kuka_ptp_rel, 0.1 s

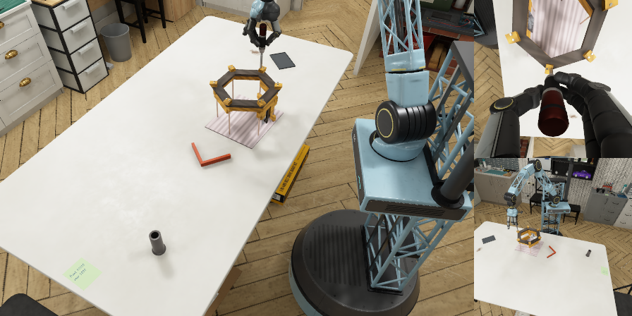R joints 71 32 34 92 -19 61 -16, 542 -509 337, 3 0 -100, 96 -28 3, 15, tips 0 -23 174, 30 11 175, 0 15 177, -30 95 176. Torso joints 505. Base. Camera 464 934 1154, 9 -67 -73, -99 -13 0

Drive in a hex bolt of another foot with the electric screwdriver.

PTP_REL {A1 0.73, A2 -0.24, A3 0.96, A4 -0.11, A5 -0.25, A6 0.58, A7 0.18}
GRIP(0.6)
